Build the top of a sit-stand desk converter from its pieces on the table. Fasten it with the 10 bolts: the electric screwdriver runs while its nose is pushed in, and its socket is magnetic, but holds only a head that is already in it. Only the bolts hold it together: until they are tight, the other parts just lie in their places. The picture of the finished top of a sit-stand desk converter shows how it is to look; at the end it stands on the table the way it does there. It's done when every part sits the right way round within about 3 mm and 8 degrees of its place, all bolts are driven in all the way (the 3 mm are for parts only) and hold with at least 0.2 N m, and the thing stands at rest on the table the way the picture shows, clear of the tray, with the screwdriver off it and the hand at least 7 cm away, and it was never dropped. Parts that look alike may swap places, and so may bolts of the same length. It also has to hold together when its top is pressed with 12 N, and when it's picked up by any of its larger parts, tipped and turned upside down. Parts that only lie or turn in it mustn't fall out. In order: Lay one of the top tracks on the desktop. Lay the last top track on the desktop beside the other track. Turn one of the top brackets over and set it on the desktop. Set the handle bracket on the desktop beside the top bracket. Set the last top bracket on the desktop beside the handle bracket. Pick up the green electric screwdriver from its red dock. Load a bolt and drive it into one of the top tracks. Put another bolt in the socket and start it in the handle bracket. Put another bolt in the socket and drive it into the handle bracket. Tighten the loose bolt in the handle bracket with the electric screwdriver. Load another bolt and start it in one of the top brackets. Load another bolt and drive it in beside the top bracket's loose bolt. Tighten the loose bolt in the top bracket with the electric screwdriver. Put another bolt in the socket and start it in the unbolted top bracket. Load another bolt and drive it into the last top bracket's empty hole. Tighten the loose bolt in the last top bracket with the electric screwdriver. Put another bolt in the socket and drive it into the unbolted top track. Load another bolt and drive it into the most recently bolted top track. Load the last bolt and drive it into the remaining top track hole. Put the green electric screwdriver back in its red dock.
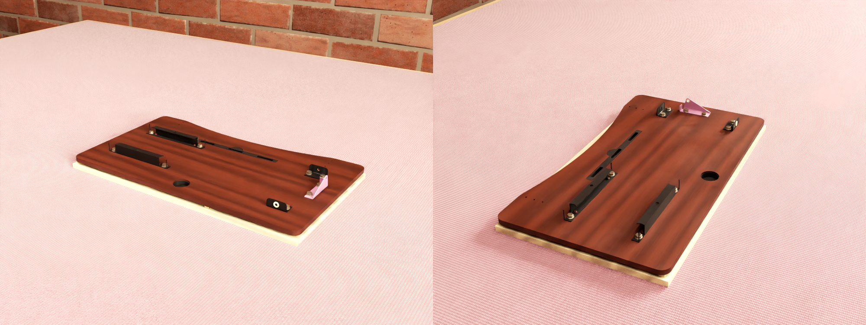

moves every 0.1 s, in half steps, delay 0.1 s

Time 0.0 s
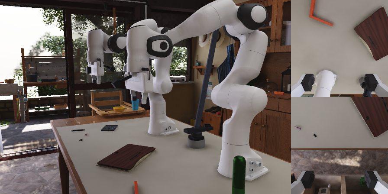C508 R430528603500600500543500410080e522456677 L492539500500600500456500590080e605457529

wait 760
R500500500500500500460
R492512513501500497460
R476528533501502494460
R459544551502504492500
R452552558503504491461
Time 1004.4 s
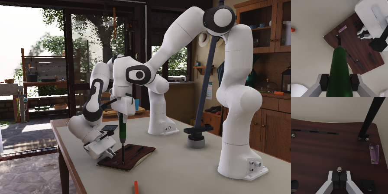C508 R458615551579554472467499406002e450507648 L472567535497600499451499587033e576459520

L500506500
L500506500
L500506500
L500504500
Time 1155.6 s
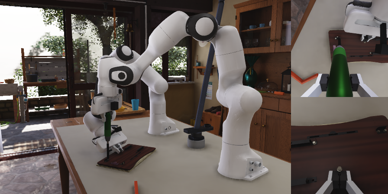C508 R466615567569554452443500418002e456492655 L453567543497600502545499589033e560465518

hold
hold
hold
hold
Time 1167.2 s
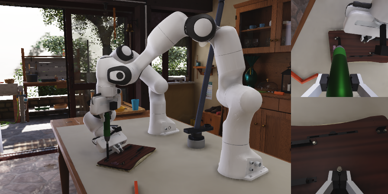C508 R466615567569554452443500418002e456492655 L452568543498600502545499589033e558466518

L500504500
hold
hold
hold
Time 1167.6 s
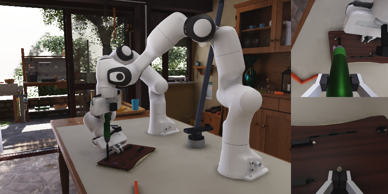C508 R466615567569554452443500418002e456492655 L452569543498600502545499589033e558466518

hold
hold
hold
L500500500
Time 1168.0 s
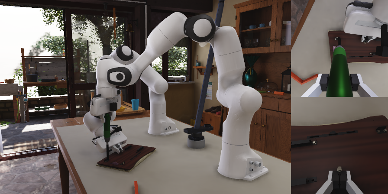C508 R466615567569554452443500418002e456492655 L452569543498600502545499589033e558466518

L500504500
L500508500
L500510500
hold
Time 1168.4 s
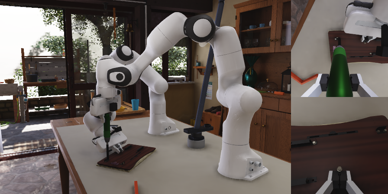C508 R466615567569554452443500418002e456492655 L452569543498600502545499589033e557466518

L501508502
L501508502
L500508500
L500510500
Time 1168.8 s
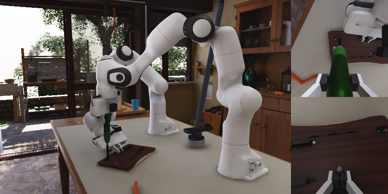C508 R466615567569554452443500418002e456492655 L452570543498600502545499589033e557466518

hold
hold
L502510499
hold
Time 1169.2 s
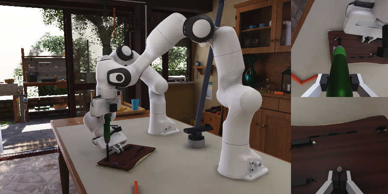C508 R466615567569554452443500418002e456492655 L452570543499600502545499589033e557467518

hold
L501510502
hold
hold
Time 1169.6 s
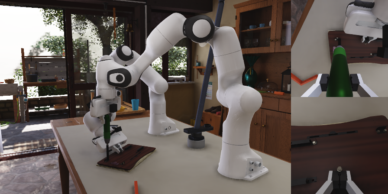C508 R466615566569554452443500418002e456492655 L452570543498600502545499589033e557467518

hold
L502510499
L502512499
hold
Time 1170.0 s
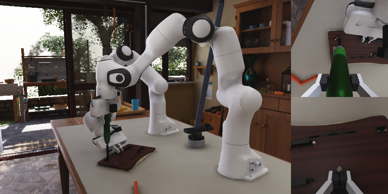C508 R466615566569554452443500418002e456492655 L452570543498600502545499589033e557467518

hold
L501508502
L501502502
L501498502
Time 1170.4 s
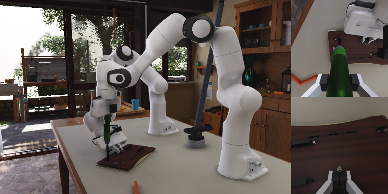C508 R466615566569554452443500418002e456492655 L452571543498600502544499590033e556467518

L502498499
L502498499
L500498500
hold
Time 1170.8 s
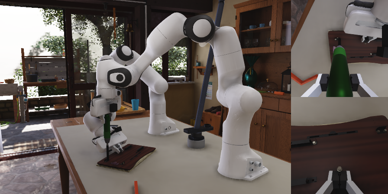C508 R466615566569554452443500418002e456492655 L452570543498600502545499589033e557466518

hold
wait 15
L500496500
L500488500
L500476500
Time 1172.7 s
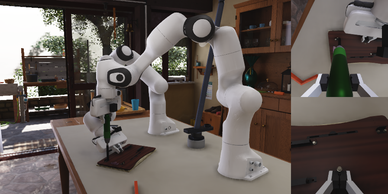C508 R466615566569554452443500418002e456492655 L452570543498600502545499589033e557466518

L500462500
L499450498
L499428498
R501502502 L501406502
